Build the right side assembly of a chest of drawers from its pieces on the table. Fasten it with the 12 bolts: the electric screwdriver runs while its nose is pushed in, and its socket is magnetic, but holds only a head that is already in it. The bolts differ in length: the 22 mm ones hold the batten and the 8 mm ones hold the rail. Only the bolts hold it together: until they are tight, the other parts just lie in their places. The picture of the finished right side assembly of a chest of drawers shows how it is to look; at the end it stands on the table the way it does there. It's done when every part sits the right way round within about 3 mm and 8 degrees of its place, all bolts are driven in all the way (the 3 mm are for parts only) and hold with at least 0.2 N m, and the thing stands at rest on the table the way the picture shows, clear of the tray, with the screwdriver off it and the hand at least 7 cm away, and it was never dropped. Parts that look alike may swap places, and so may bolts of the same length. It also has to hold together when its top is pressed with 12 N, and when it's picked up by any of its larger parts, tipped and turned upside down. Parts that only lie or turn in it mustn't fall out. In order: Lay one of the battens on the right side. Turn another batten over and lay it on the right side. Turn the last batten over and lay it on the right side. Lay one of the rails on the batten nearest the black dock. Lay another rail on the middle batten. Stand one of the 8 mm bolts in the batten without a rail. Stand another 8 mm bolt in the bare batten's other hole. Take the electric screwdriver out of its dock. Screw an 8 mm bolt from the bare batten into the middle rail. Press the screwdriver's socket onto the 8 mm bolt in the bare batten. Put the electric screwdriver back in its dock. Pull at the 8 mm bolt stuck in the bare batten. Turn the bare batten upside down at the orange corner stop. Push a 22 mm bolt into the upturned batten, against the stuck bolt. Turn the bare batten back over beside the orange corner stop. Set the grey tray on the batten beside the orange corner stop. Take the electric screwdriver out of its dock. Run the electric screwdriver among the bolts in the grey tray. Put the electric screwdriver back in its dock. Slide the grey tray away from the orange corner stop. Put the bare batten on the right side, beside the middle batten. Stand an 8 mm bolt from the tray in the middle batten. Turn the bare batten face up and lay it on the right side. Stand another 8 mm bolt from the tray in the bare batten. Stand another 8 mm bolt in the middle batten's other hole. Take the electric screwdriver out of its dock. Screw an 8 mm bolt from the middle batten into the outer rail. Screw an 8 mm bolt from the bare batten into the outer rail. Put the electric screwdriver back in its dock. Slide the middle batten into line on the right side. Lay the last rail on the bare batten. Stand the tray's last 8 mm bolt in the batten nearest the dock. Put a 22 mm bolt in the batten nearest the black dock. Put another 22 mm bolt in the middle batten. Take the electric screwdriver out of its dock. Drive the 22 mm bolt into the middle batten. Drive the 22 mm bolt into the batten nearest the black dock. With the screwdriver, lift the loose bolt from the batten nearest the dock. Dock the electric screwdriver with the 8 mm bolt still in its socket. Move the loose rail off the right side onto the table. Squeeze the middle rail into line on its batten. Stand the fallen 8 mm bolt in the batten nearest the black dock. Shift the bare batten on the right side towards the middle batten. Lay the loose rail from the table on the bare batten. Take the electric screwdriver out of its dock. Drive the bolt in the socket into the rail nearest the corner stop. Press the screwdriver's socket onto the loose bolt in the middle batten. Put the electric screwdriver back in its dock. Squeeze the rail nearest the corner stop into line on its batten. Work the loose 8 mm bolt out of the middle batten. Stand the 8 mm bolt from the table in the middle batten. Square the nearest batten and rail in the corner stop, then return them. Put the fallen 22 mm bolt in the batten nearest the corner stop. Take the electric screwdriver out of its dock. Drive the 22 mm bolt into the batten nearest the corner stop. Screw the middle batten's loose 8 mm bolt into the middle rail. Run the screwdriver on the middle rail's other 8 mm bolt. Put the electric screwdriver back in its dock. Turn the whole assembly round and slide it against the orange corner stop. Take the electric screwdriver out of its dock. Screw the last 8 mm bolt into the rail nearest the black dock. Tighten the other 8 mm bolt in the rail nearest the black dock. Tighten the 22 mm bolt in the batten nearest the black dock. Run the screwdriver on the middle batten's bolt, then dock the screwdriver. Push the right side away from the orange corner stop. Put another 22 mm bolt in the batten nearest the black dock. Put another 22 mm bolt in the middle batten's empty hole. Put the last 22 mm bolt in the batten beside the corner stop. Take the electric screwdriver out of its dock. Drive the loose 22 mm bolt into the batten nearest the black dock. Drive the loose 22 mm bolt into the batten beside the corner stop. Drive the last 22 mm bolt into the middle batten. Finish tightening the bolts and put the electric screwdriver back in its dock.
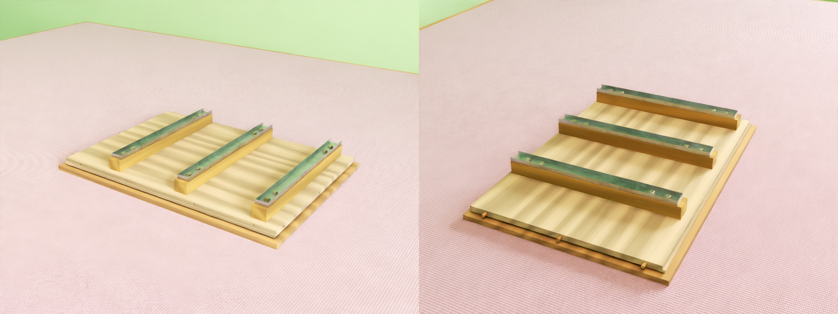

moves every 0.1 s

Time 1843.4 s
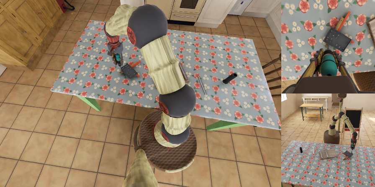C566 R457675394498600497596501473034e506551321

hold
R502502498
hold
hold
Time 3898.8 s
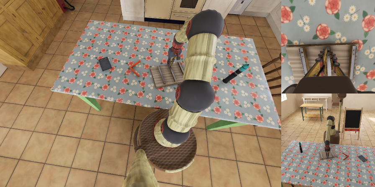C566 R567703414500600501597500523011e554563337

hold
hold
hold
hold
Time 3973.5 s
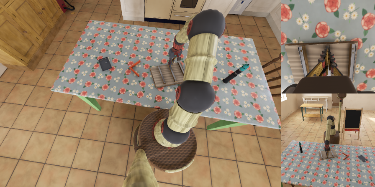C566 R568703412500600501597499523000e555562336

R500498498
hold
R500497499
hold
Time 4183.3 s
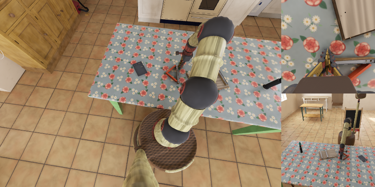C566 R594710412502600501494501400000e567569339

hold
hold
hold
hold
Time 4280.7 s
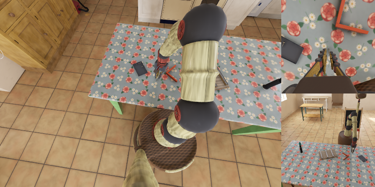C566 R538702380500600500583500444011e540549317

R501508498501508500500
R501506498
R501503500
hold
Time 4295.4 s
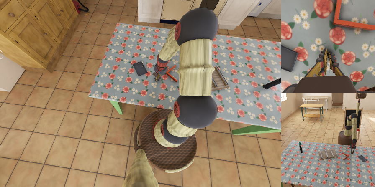C566 R539711379500600501580500440006e540554322

R500496500
R500493500
R501486499
R501481499
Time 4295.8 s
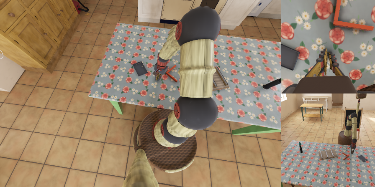C566 R539709379500600501580500440006e540552320

R501475500
R502472499500499500500
R506473500500494500500
R511479498499488500500
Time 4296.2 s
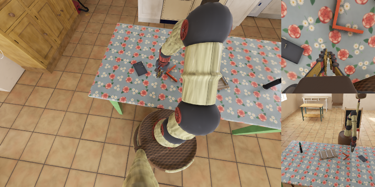C566 R541697379500600501583500444006e541547314

R518486498499481500500
R524490498500475500500
R529495497500471500500
R532498497500468499500
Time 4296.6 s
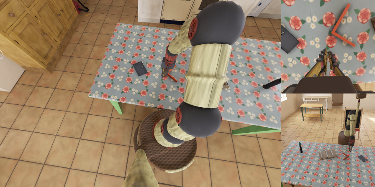C566 R551694379500600501598501479006e545545311

R533499497500466499500
R533499497500465499500
R533499497500465499500
R532500497500465499500
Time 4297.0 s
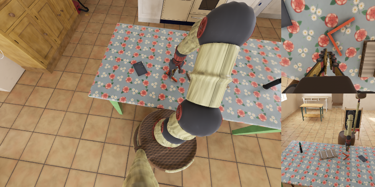C566 R565695378500600501595500530006e551545311

R530501497500468499500
R527504497501471499500
R521508498501477499500
R515512498500483499500
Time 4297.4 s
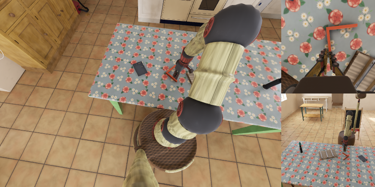C566 R575697378500600501579499562006e556547313

R508513498500490499500
R503513499500496500500
R500510499
R499507499
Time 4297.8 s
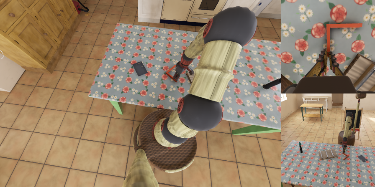C566 R577703377500600501573499569006e558550317

R499503499
R500500499
hold
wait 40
R499499499
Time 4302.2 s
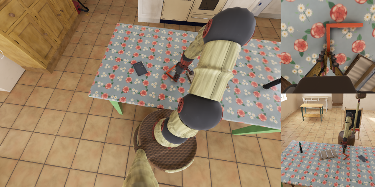C566 R577704377500600501573499569006e558551317

R499500499
R499501499
hold
R499500499
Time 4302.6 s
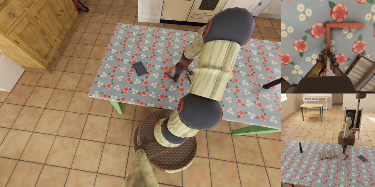C566 R577705377500600501573499569006e559551318

hold
hold
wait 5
R500499499
R500500499
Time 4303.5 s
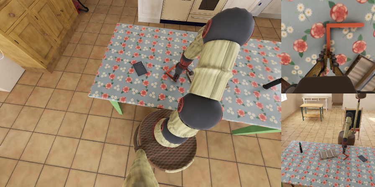C566 R577706378500600501573499569006e559551318

R500501499
R500501498
hold
R499499499
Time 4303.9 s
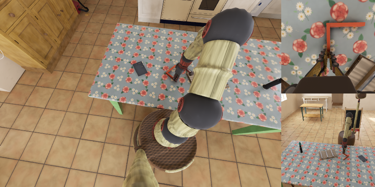C566 R577706377500600501573499569006e559552318

R499499499
R499499499500500500514
R500499499500500500506
hold
hold
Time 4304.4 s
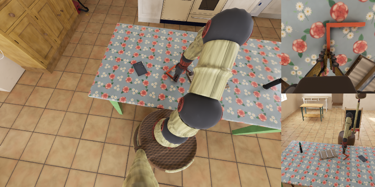C566 R577707377500600501573499569006e559552319

hold
R499498499
R499498499
R499497499
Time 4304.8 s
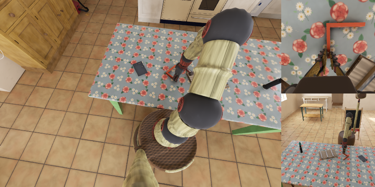C566 R577707377500600501573499569012e559552319

R499495499499500498500
R499494500496500496500
R498493500493500493500
R497494501488500489500
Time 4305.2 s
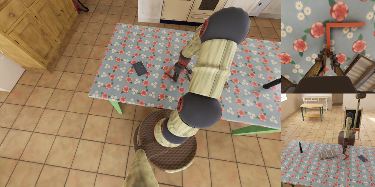C566 R577705378506600495573499569012e557552320

R497494502484500486500
R497495503481501482500
R497497502480501480500
R497498502479501479500
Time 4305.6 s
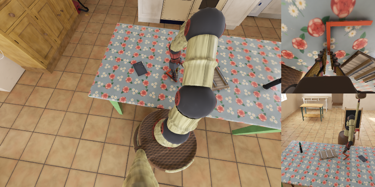C566 R576704379529591470573499568012e549560333

R498498502478501480500
R497500502478500480500
R497501501478500480500
R497503500478500480500
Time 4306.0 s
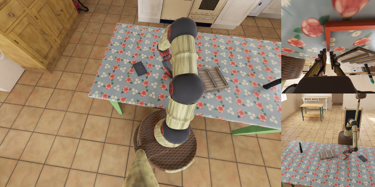C566 R575704380551566445574499568012e540578350

R498503500479500481500
R498504499482500483500
R499503499486500487500
R499502498490500491500
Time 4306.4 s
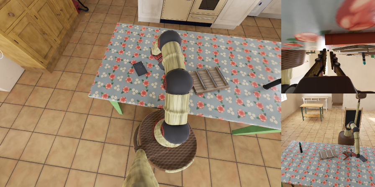C567 R575706380563535431574499567012e535599361

R499501498494500495500
hold
R500498499499499499500
hold
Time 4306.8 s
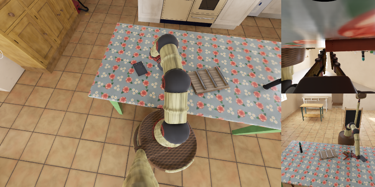C567 R575707380565528429574499568012e534604363

hold
hold
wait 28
R500499499
hold
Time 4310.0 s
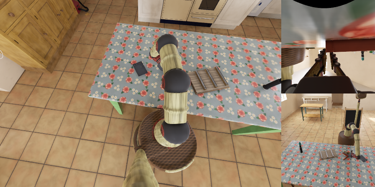C567 R575707380565528430573500568012e534604363

R500500499
R500501499
R500502498
R500502499
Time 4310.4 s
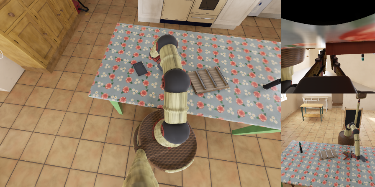C567 R575708380565528430573500568012e534605363

R499501499
hold
hold
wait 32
R499499499501500500488
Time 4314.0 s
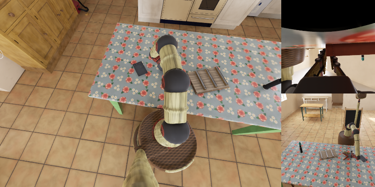C567 R575708380565528430573499568012e534606364

hold
hold
R500499499500500501500
hold
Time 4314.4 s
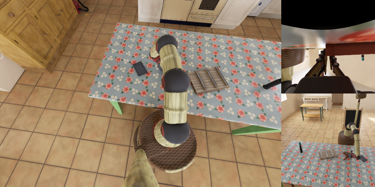C567 R575708380565528430573499568006e534606364

hold
hold
hold
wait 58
R500497499
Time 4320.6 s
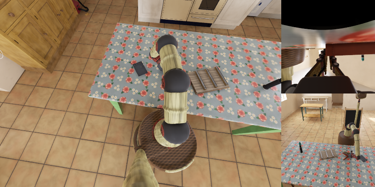C567 R575708380565528430573499568006e534606363

R499495498
R499489499
R499484499
R500478499
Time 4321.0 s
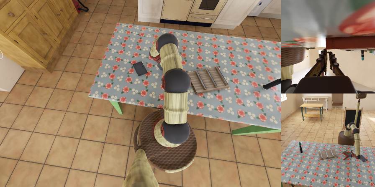C567 R574705380565529430573499568006e534602362

R502474498
R506473497503501502500
R511476493506501505500
R520481490510501510500
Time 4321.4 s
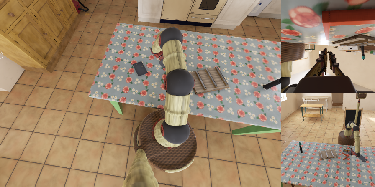C567 R577695378564534431574499568006e537591358

R528485487514501514500
R537489484519501517500
R543492482522501520500
R545495480523501522500
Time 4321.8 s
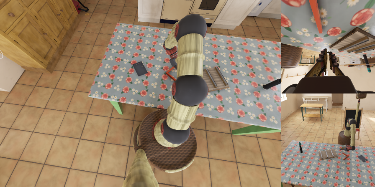C567 R590691373554559440574500567006e550568342

R545496480524501522500
R545498480524501522500
R545497481523501522500
R546497480523500521500
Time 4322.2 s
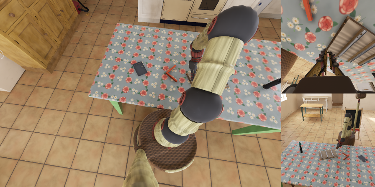C566 R609690366528590466575502566006e566551320

R547497480523500521500
R544499480522500520500
R541503482520500518500
R533507486516500513500
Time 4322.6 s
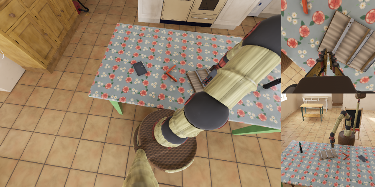C566 R630691358494600500574504567006e582548305

R523509490512500509500
R512511494507500505500
R504512497503499503500
R501510498
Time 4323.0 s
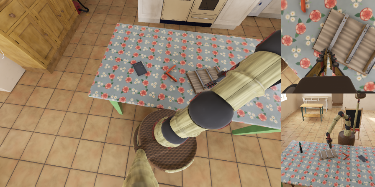C566 R637696355484598512574504567006e591552302

R500506499
R500502499
hold
hold
